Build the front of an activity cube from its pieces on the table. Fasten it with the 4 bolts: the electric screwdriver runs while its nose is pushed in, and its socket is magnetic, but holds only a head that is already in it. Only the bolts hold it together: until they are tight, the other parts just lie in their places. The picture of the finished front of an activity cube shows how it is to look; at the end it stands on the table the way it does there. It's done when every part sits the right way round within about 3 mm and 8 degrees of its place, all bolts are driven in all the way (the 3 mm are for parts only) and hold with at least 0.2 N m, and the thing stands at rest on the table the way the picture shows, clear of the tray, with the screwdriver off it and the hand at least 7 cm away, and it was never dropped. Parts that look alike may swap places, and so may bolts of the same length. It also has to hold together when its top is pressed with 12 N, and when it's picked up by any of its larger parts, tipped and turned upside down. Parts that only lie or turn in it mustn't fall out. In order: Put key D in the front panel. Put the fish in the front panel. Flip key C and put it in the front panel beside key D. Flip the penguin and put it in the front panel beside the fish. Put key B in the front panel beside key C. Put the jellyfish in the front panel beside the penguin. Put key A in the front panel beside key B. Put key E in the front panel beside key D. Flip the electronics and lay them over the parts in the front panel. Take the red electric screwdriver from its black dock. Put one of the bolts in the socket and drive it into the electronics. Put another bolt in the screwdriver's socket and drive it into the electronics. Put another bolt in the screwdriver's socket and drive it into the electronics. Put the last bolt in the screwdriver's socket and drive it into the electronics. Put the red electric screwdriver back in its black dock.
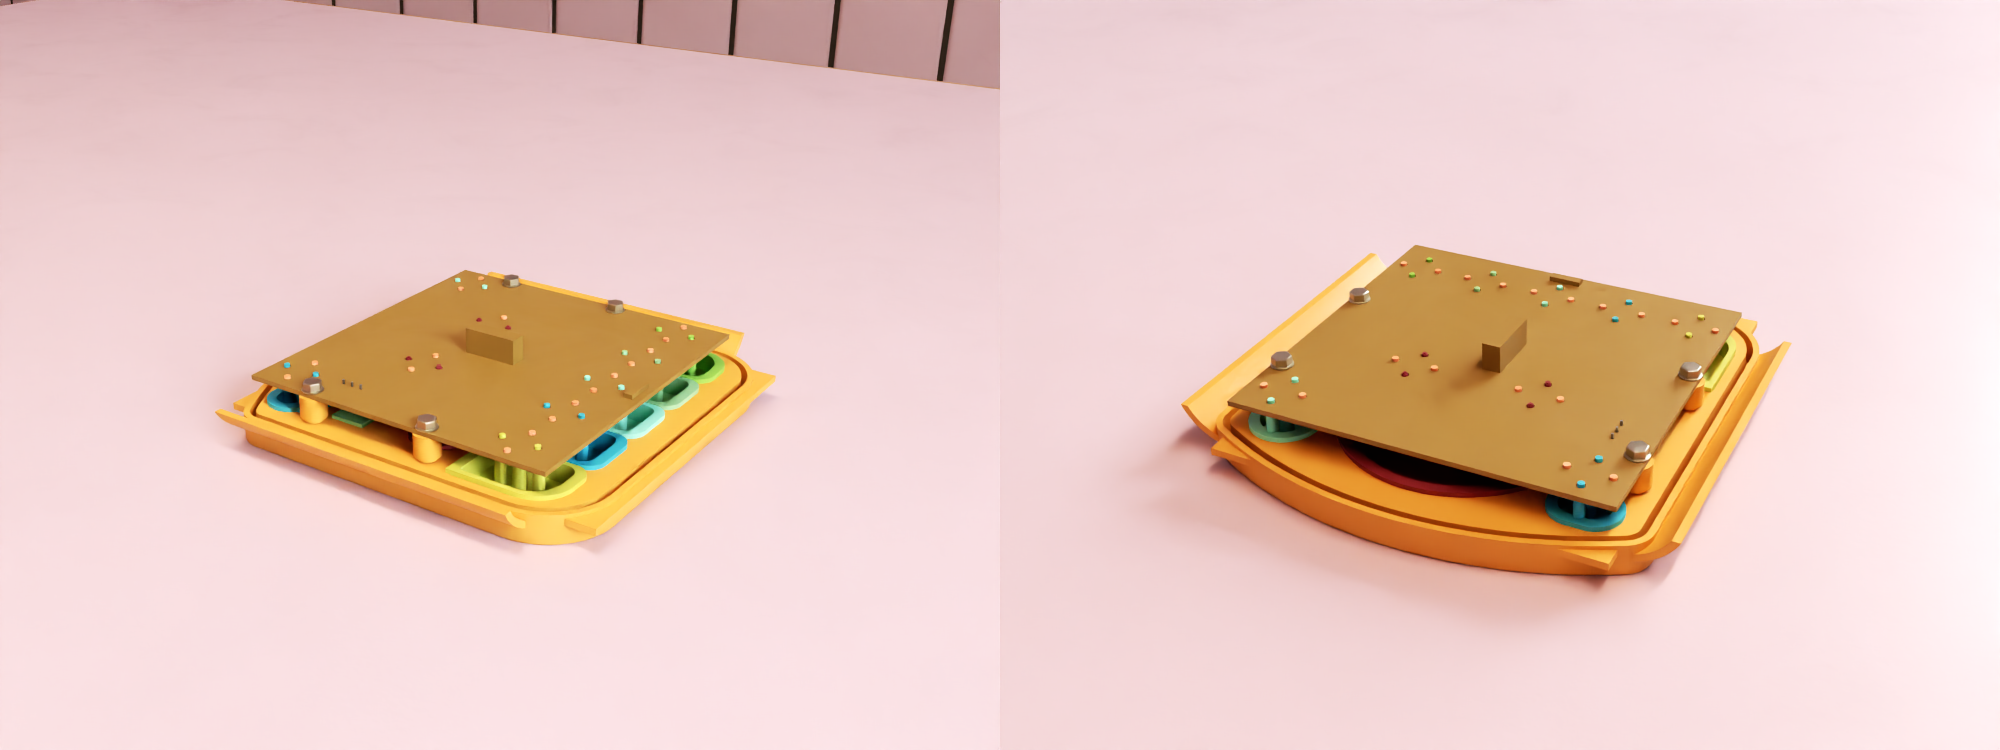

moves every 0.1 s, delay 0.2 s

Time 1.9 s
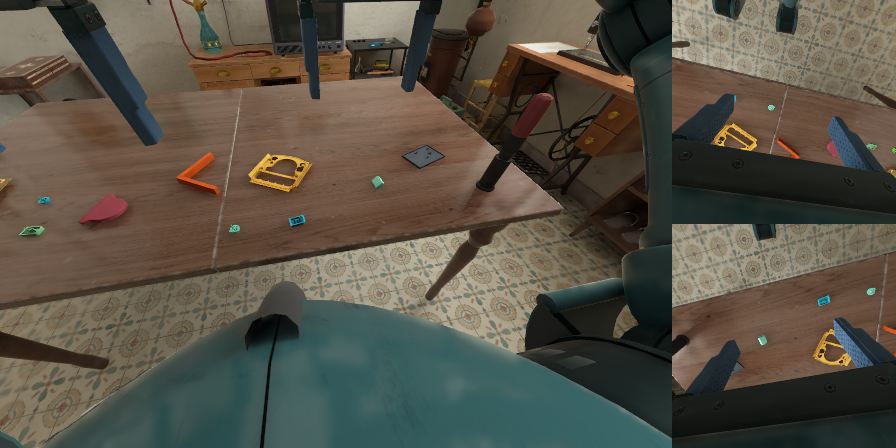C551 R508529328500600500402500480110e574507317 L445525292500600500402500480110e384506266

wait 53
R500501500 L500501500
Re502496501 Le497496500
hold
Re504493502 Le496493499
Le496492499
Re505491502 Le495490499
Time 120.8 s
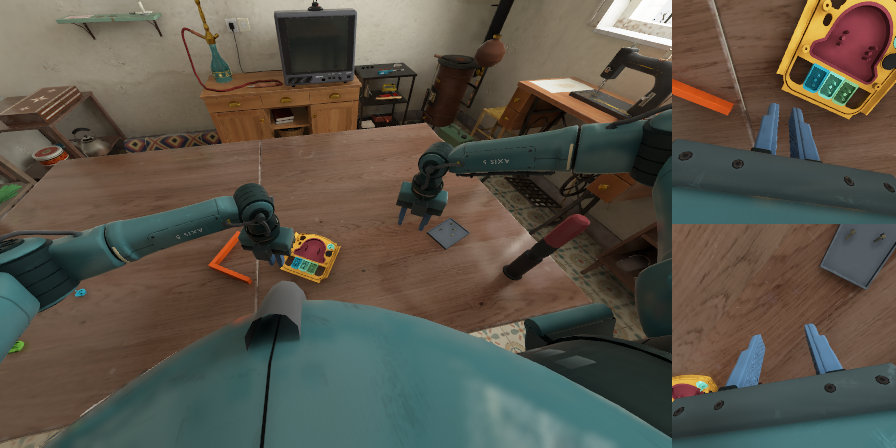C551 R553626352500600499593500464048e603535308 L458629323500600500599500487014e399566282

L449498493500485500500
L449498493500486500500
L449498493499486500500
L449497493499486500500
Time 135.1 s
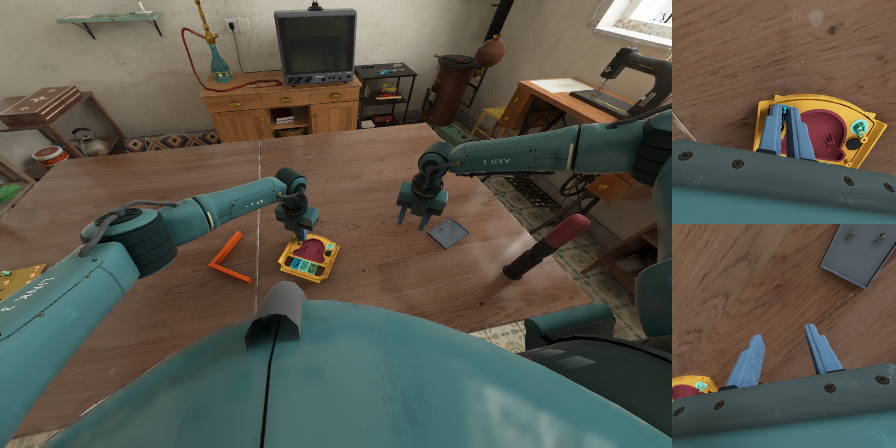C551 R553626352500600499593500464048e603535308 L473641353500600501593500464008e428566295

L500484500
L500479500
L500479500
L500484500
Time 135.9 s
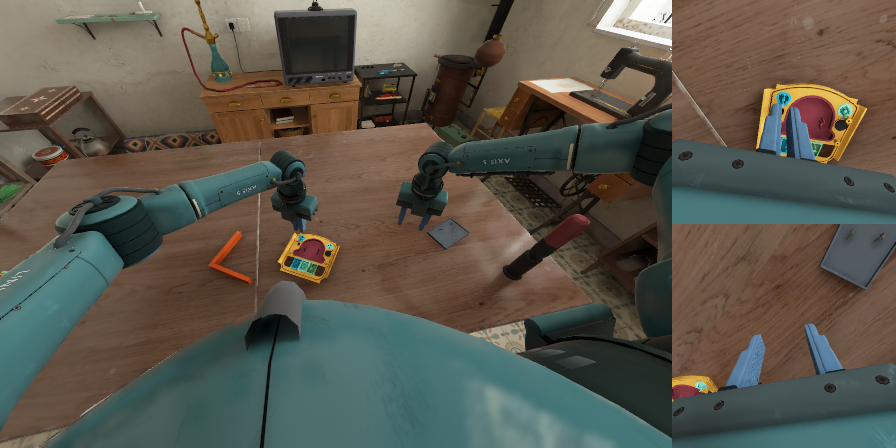C551 R553626352500600499593500464048e603535308 L473630353500600501593500464008e424561297

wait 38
L500500500500500500506
L496499498
L489499495500502500500
L480499491500504501500
L472499486500506500500
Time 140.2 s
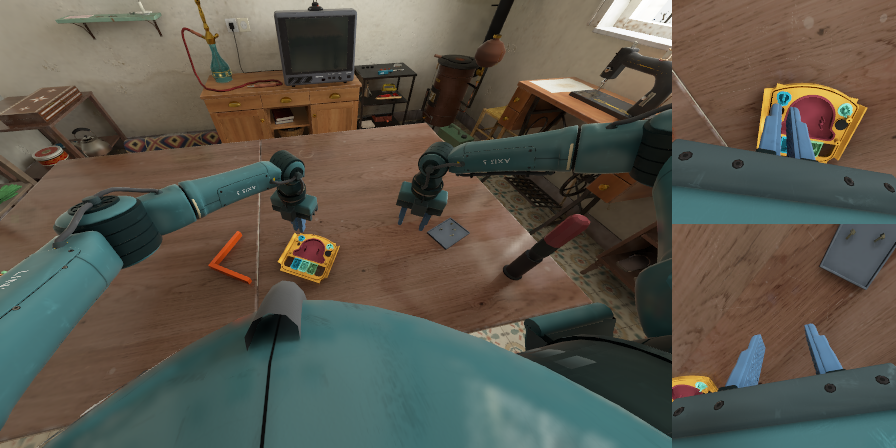C551 R553626352500600499593500464048e603535308 L472630352500600501593500464008e423561296

L464499482499507500500
L458498480499508500500
L457498479500508500500
L456498478500508500500
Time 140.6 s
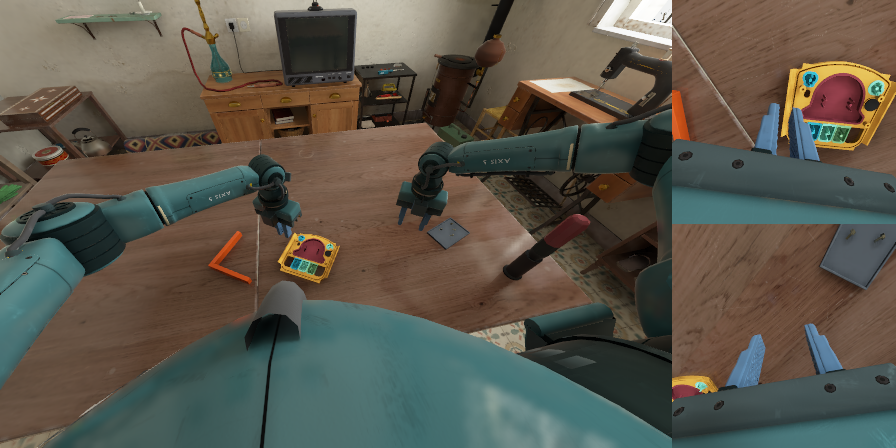C551 R553626352500600499593500464048e603535308 L460629347500600500590501457014e410560292

L455498477499509500500
L456497477499509500500
L455497478499509500500
L455498478500509500500
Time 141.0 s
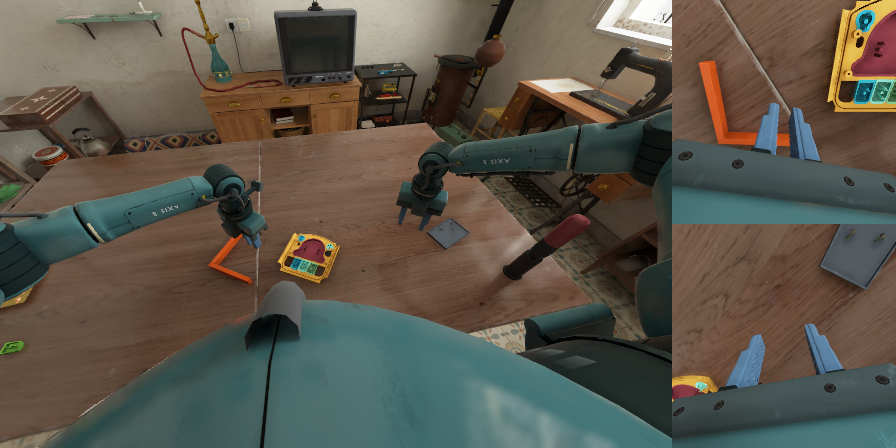C551 R553626352500600499593500464048e603535308 L441628337500600501584500445014e393558281

L454498477500508500500
L455498477499508501500
L456498478499509501500
L456499478500509500500
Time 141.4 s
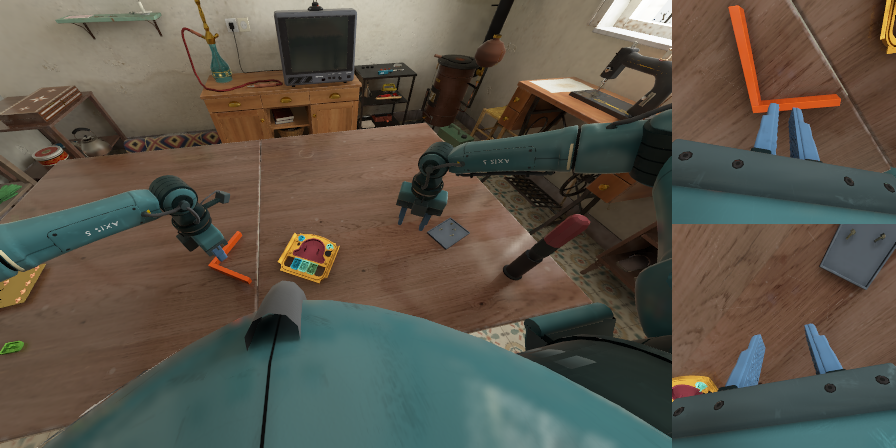C551 R553626352500600499593500464048e603535308 L421627327500600501576500434014e379554266

L454498478500508500500
L454497478500508500500
L456498478499509500500
L455499478499509500500
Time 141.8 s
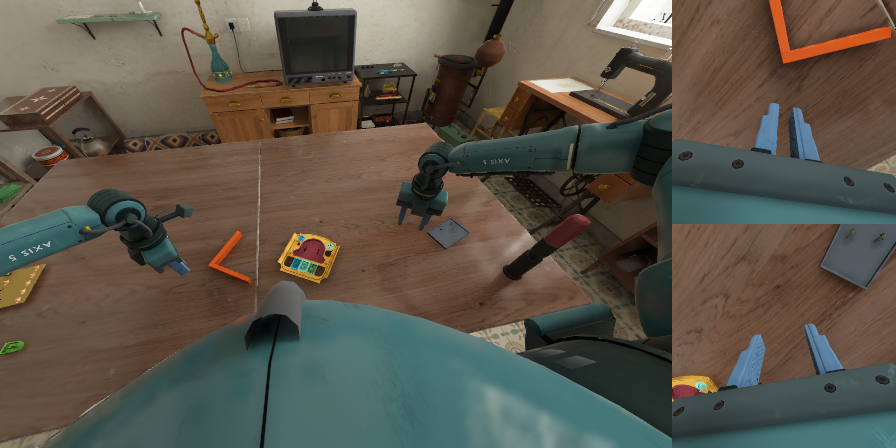C551 R553626352500600499593500464048e603535308 L401626317499600500566501425014e370550251

L455498478500509500500
L455498478500509500500
L455498478500508501500
L455498477500508501500
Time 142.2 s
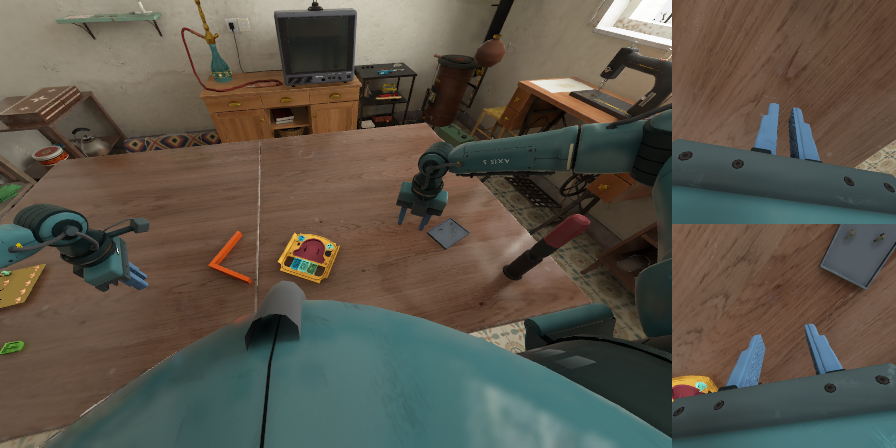C551 R553626352500600499593500464048e603535308 L381625307500600500555500417014e366547237

L456498478500509500500
L455498479500509500500
L455498479500509500500
L455499478499509500500
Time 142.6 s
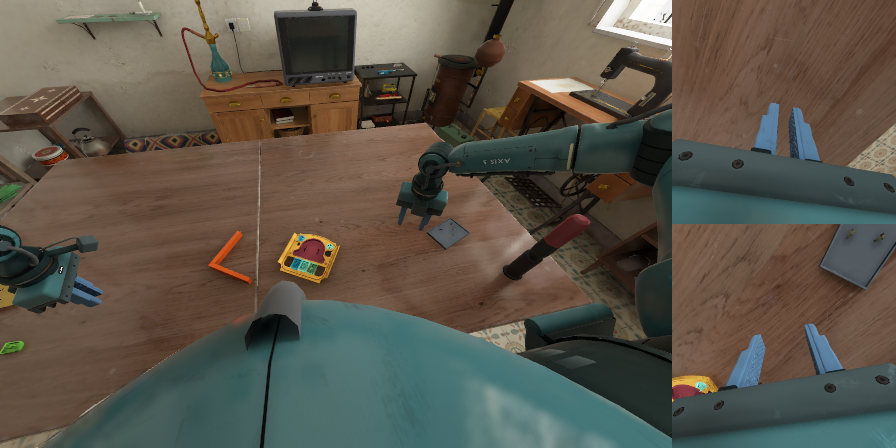C551 R553626352500600499593500464048e603535308 L361624297500600500544500410014e365543227

L456499478499509500500
L455498477500509501500
L455497478500508501500
L458498479500508500500
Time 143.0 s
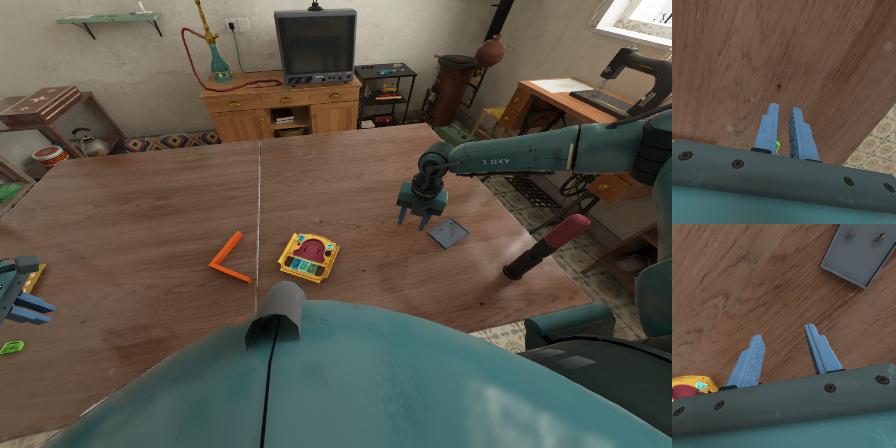C551 R553626352500600499593500464048e603535308 L342624287500600500531500405014e365542222

L463501483500508500500
L469503485500507501500
L480506490500504501500
L490510494
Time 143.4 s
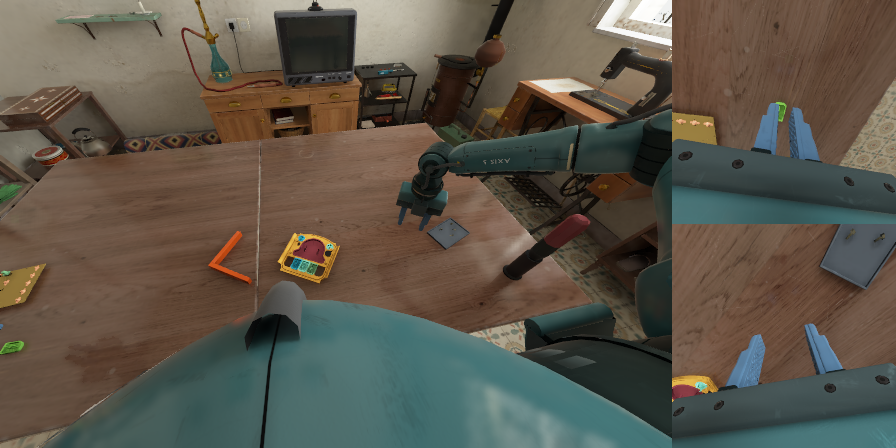C551 R553626352500600499593500464048e603535308 L323623278500600500520500402014e365542222

L497509499500501500500
L499505500
hold
hold
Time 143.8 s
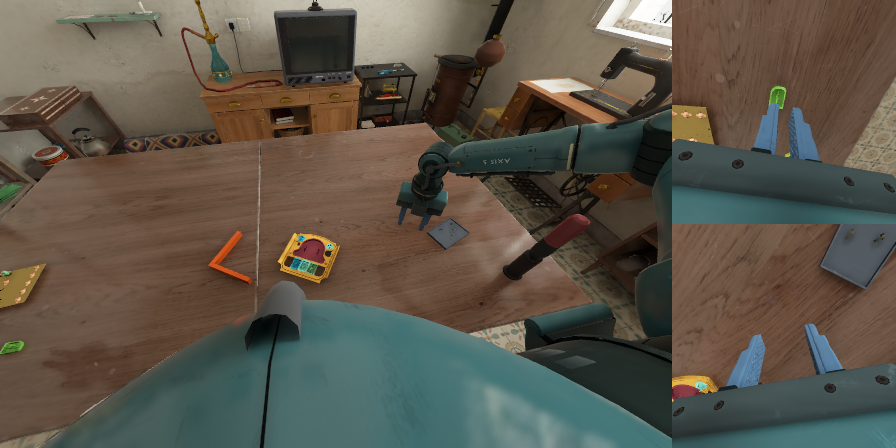C551 R553626352500600499593500464048e603535308 L318626275500600500516500401014e365544224

hold
hold
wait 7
L498505501500499500500e500499506
L496512502500498500500
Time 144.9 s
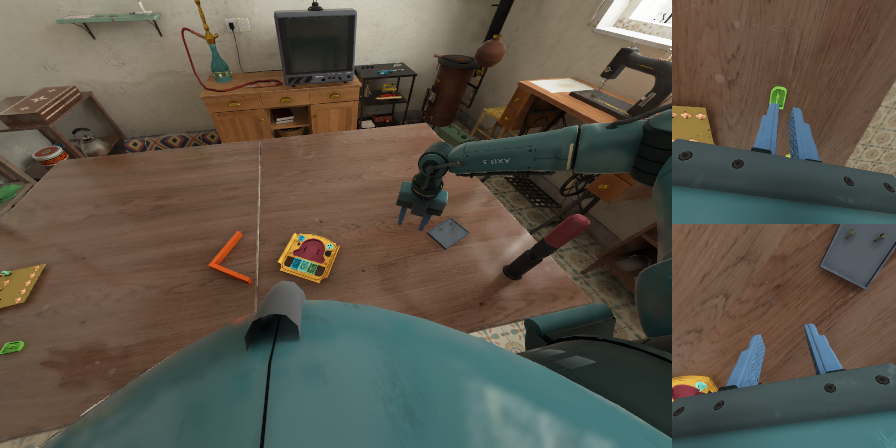C551 R553626352500600499593500464048e603535308 L318627275500600500515500401014e365544224

L494517504500497500500
L494521503499497500500
L496519502
L497516501500499500500
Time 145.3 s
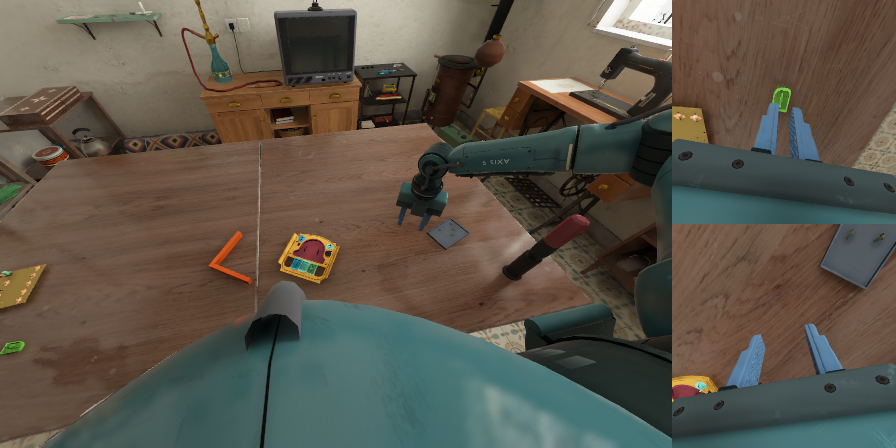C551 R553626352500600499593500464048e603536308 L316633276500600500519500402014e365546229

L498512500
L500510500
L500507500
L500505500
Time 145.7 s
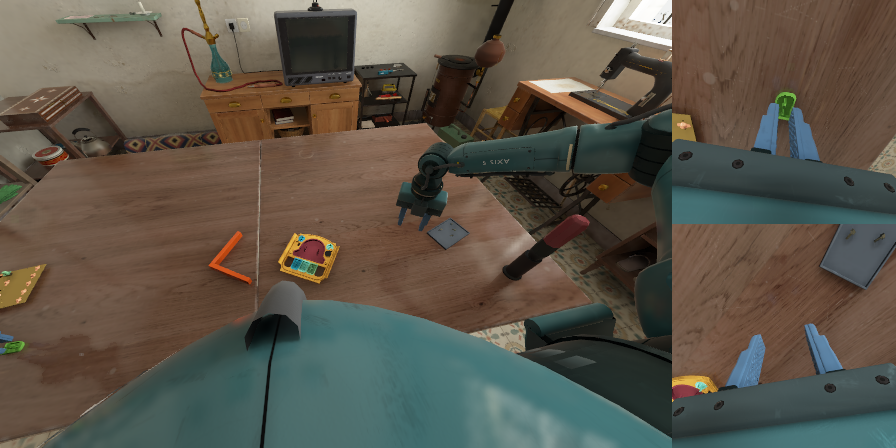C551 R553626352500600499593500464048e603536308 L315639277500600500520500402014e367551234

hold
hold
L500500500500500500494
hold
L500500500500500500494
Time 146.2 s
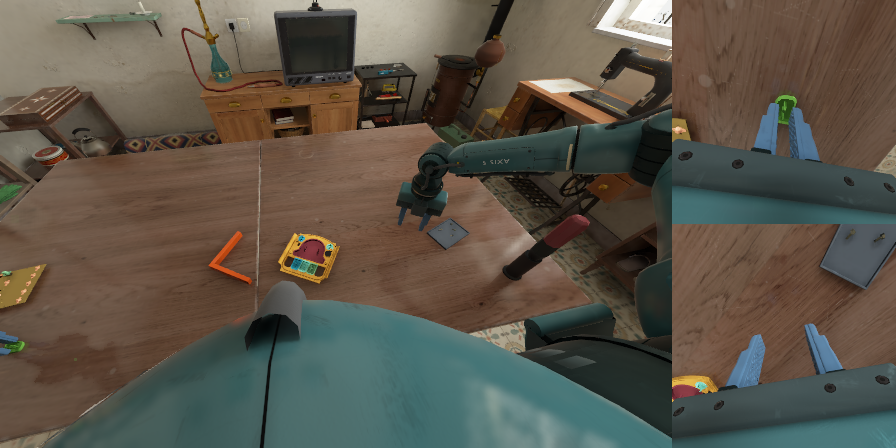C551 R553626352500600499593500464048e603536308 L315641277500600500520500402014e367553236

L500500500500500500497
hold
hold
hold
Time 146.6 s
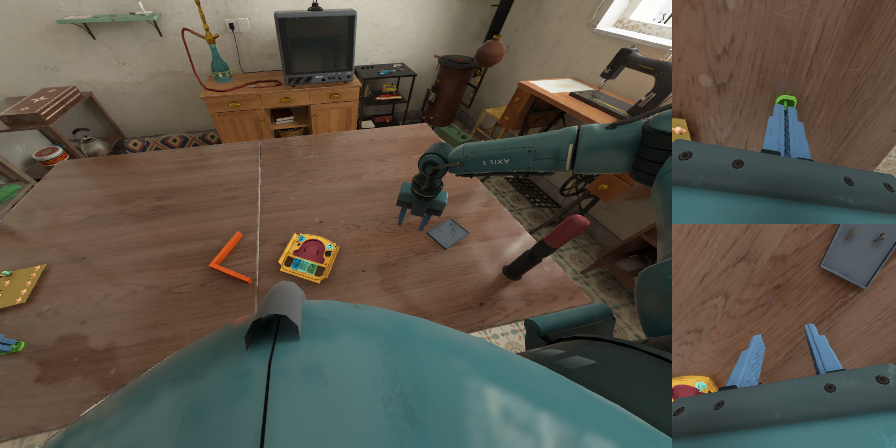C551 R553626352500600499593500464048e603536308 L315641277500600500520500402002e367553236

L500500500500500500497
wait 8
L500499500
L500494500
L502487501
L511482503500504500500
L523479507500508500500
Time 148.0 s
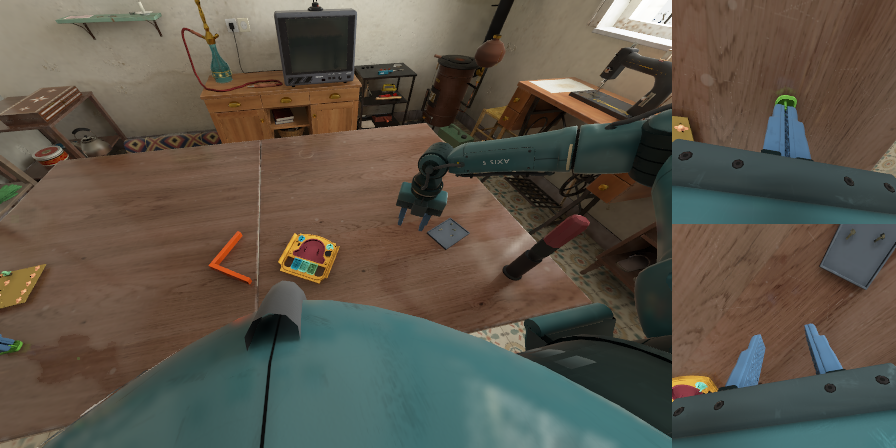C551 R553626352500600499593500464048e603536308 L315639277500600500520500402002e367552235

L535485510500512500500
L545493512500516500500
L549498513500517499500
L550499513500517499500
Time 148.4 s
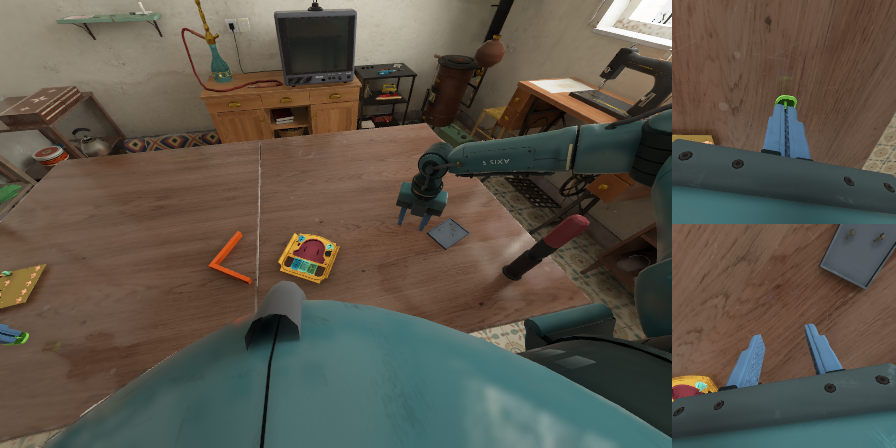C551 R553626352500600499593500464048e603536308 L327632280499600500506500400002e365545226

L550499513500517499500
L551500513500518499500
L550500513500518500500
L550499513500517500500
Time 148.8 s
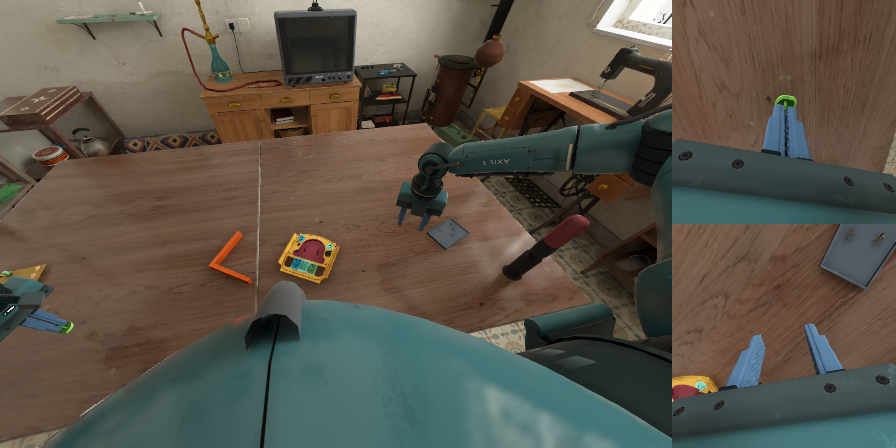C551 R553626352500600499593500464048e603536308 L349632286499600500479500402002e365543222

L550499514500517499500
L551500514500518499500
L550501514500517500500e501504519
L548500514500517500500
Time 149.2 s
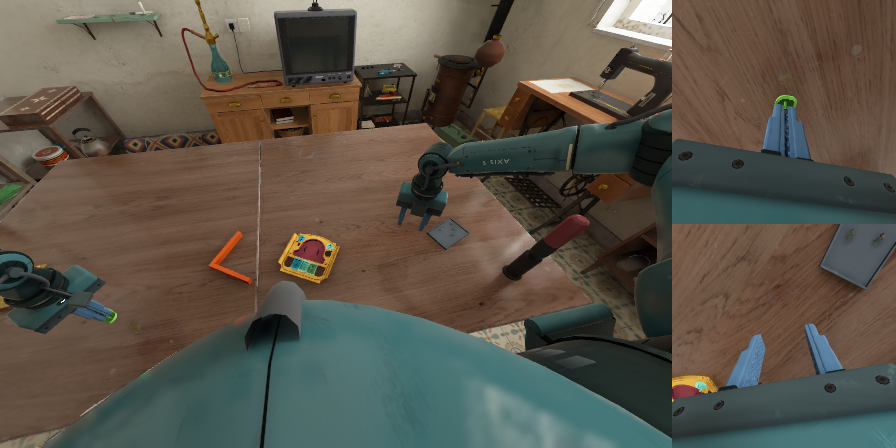C551 R553626352500600499593500464048e603536308 L371632292500600500454500411002e365544224

L548500514500518500500
L549500513500517500500
L550499513500517500500
L549499513500517500500e507508532
